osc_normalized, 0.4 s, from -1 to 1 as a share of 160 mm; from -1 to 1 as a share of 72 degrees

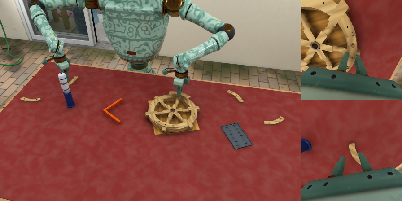R 376 -349 66, 0 0 -100, -62 -78 0, 42. L 365 335 67, 0 1 -100, -99 14 0, 22. Base. Camera 1426 432 985, -71 -18 -68, -23 97 -1

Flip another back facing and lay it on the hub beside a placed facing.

[-0.027, -0.010, -0.067, 0.000, 0.000, 0.019, 0.24, 0.000, 0.000, 0.000, 0.000, 0.000, 0.000, 1.00, 0.000, 0.000, 0.000]
